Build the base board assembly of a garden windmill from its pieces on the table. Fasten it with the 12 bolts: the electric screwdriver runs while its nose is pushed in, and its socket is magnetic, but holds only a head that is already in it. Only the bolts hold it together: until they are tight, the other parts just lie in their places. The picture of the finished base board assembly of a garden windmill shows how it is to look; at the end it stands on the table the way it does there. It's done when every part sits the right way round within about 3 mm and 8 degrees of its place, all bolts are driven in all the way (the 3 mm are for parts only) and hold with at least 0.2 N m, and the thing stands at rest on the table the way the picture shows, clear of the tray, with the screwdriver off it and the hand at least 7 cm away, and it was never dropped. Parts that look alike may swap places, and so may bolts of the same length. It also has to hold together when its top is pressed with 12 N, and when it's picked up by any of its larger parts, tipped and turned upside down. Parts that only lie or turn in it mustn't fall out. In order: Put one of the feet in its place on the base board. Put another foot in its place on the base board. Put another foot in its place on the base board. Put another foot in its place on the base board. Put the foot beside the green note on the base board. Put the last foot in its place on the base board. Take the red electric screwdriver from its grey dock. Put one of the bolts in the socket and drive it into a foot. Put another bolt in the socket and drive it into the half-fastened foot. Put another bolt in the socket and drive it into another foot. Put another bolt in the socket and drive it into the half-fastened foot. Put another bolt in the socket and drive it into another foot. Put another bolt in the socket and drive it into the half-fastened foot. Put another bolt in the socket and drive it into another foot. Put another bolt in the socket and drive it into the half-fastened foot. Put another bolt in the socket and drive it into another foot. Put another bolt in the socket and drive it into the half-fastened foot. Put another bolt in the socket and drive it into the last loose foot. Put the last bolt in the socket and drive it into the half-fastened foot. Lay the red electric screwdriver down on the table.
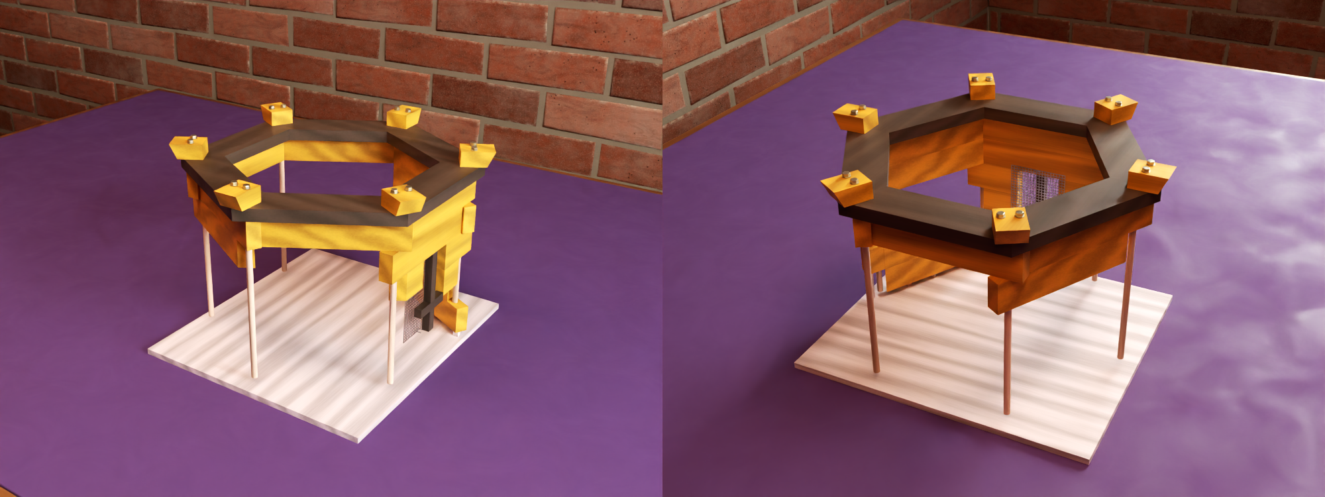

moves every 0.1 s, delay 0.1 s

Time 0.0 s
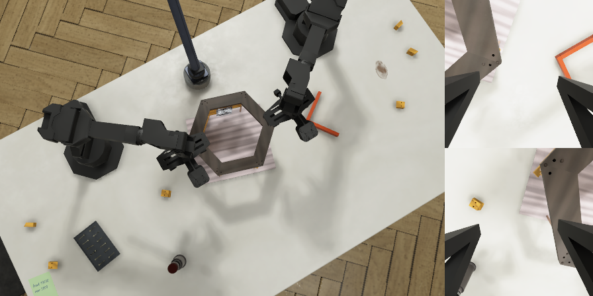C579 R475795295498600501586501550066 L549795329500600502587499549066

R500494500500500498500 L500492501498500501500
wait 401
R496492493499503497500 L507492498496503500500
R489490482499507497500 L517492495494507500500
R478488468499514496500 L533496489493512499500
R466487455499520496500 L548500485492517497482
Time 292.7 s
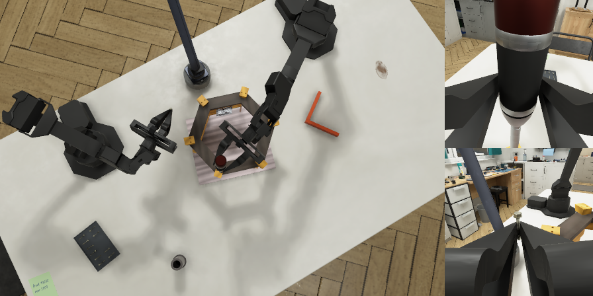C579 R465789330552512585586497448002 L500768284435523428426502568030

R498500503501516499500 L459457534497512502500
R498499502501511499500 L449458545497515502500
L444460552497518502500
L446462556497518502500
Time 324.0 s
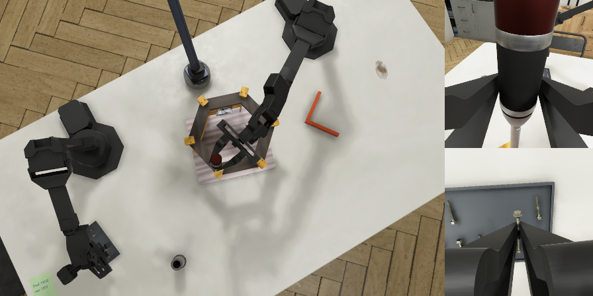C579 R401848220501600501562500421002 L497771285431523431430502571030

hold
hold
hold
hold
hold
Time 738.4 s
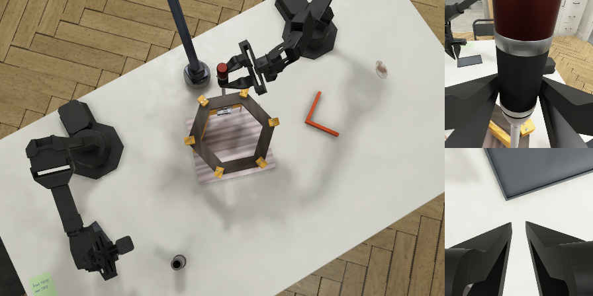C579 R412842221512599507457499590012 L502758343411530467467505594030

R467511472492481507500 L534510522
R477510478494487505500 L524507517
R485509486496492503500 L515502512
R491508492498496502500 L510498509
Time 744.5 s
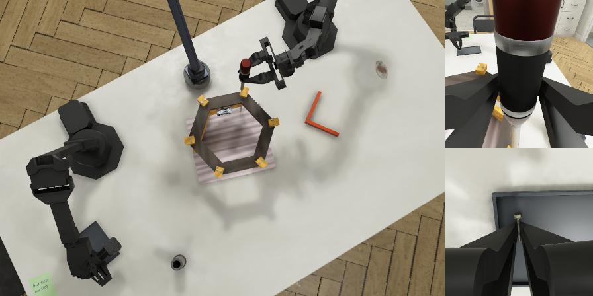C579 R399857213502600501436500577002 L516769350410529466465503594030

L496487497
R498497499 L499491499498499502500
R498487497498500500505 L502491502
R498476494496500500500 L504490505
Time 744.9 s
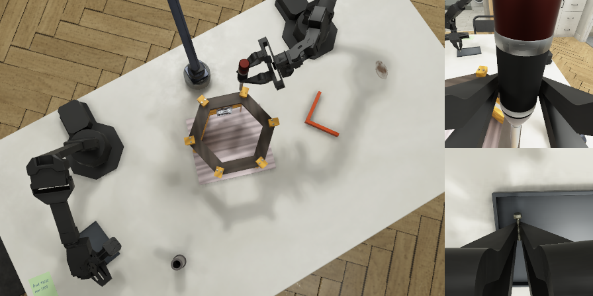C579 R399857213502600502436500577002 L515768349411529466465503594030

R499468494 L505491506
R500463492495501499500 L506490506497500503500
R501466492495501499500 L505488506
R501472492
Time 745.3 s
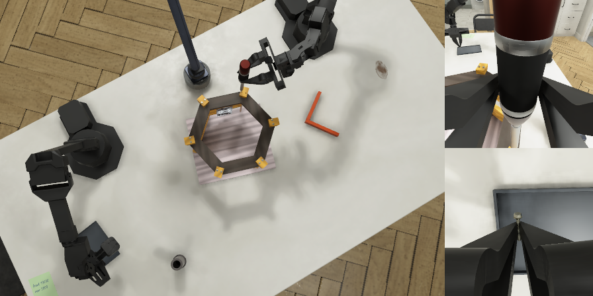C579 R399852213501600502436499577002 L516770349411529466465503594030

hold
hold
hold
hold
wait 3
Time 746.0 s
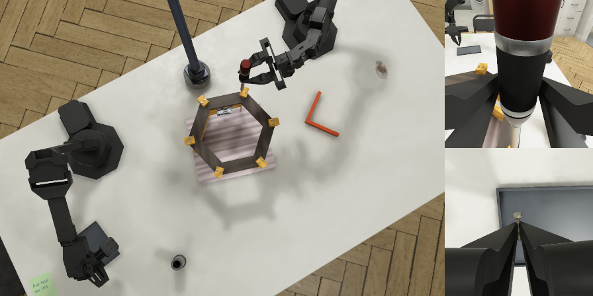C579 R399849213501600502436499577002 L516770350411529466465503594030

hold
hold
hold
hold
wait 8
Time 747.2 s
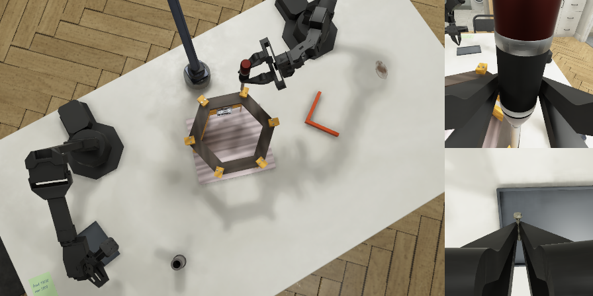C579 R399849213501600502436500577002 L516770350411529466465503594030

hold
hold
hold
hold
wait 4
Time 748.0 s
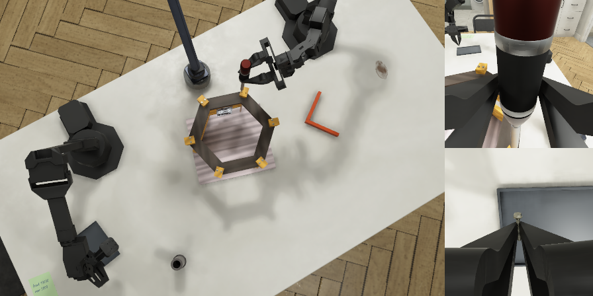C579 R399849213501600502436500577002 L516770350411529466465503594030

hold
hold
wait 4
L502486504
L502487504
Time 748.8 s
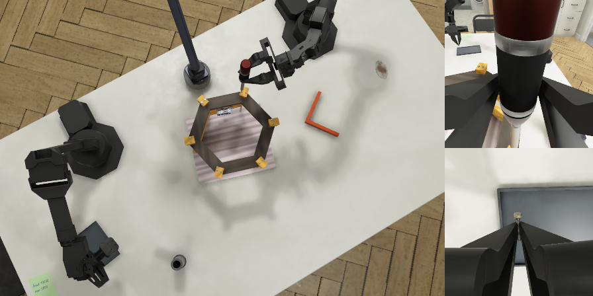C579 R399849213501600502436500577002 L516770350411529466465503594030

hold
L502488504
L503488504
hold
L503487504
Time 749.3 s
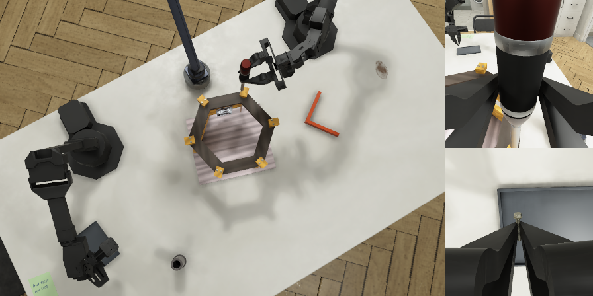C579 R399849213501600502436500577002 L516771350410529466466503594030

L503487505
L502488505
hold
L502489504
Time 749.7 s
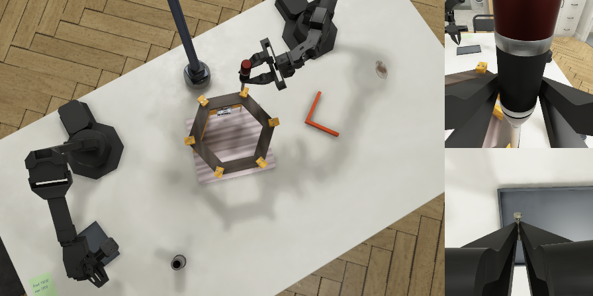C579 R399849213501600502436500577002 L516771350411529466466503594030

L502490504
L502491504
L502491504
hold
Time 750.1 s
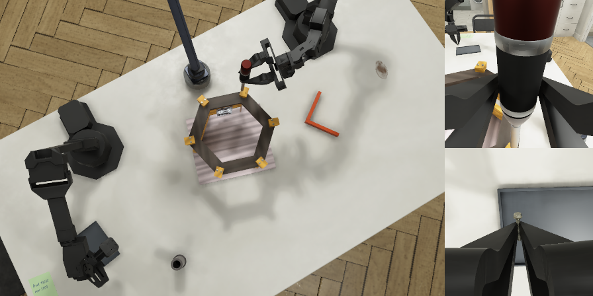C579 R399849213501600502436500577002 L516772350410529466466503594030

hold
L502487503
hold
hold
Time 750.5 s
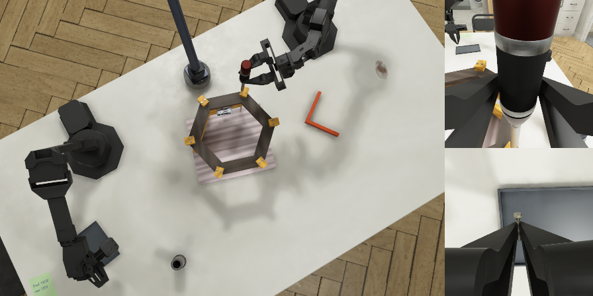C579 R399849213501600501436500577002 L516773350410529466466503594030

hold
L501490502
L501493502
L502495502
L502496501
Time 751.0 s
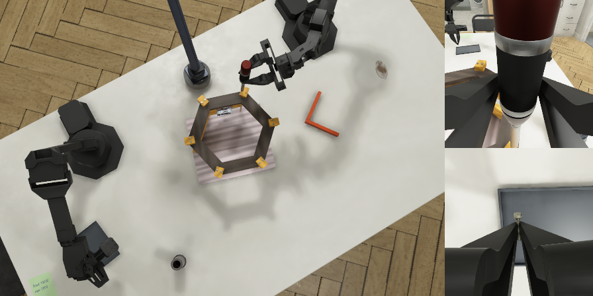C579 R399849213501600501436500577002 L516773350410529466466504594030

L502496501
L502496501
L502495500
L501495500
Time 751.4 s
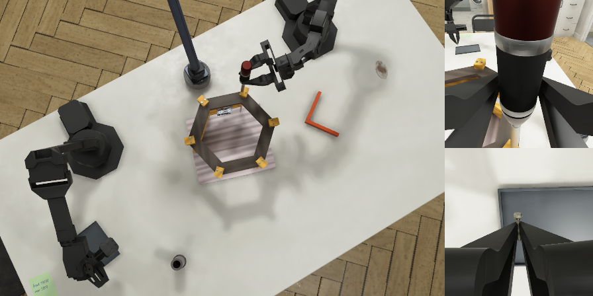C579 R399849213501600501436500577002 L517775350410528466466504594030

hold
hold
hold
hold
